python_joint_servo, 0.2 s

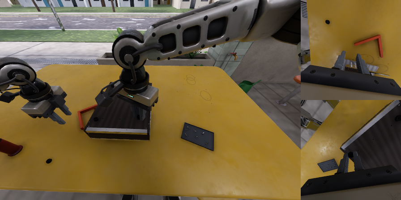R joints 115 8 -103 106 -68 75 -58, 326 38 208, -1 0 -100, 50 87 0, 16. L joints 84 80 -86 118 -92 89 -53, 362 353 143, 1 0 -100, 100 0 1, 33. Torso joints 370. Base. Head 0 45. Camera 122 0 485, 71 0 -71, 0 -100 0
right.servo_j([2.000, 0.137, -1.796, 1.852, -1.186, 1.309, -1.007])
right.gripper.move(0.016)
left.servo_j([1.470, 1.402, -1.501, 2.055, -1.608, 1.550, -0.921])
left.gripper.move(0.033)
torso.move(0.370)
base.move(0.000, 0.000, 0.000)
head.move(0.000, 0.787)

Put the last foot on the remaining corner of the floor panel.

right.servo_j([1.958, 0.141, -1.839, 1.835, -1.238, 1.280, -1.027])
right.gripper.move(0.012)
left.servo_j([1.430, 1.568, -1.509, 2.142, -1.619, 1.506, -0.997])
head.move(0.003, 0.787)
